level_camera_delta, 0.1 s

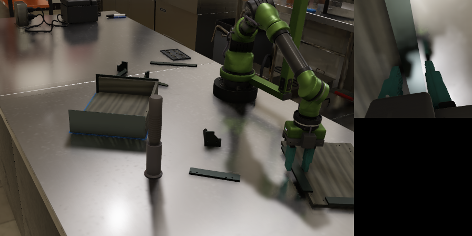R 356 581 921, 0 100 0, -100 0 -2, 36. Camera 604, 2 44 90, 100 -5 0

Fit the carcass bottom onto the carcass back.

R500501500
